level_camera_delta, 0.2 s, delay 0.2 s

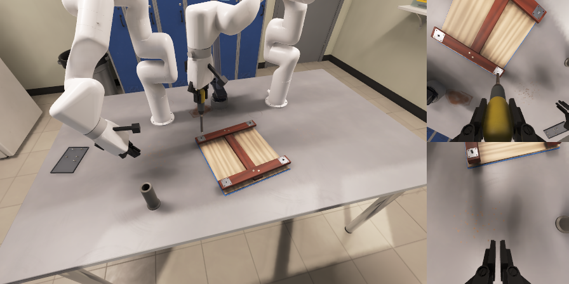R -317 547 502, 43 89 16, 22 7 -97, 7. L -55 398 651, -4 100 -1, -55 -3 -83, 34. Camera 658, -1 71 71, 100 2 0

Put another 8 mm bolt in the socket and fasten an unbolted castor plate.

R407508515498505520502 L496524513502504496466
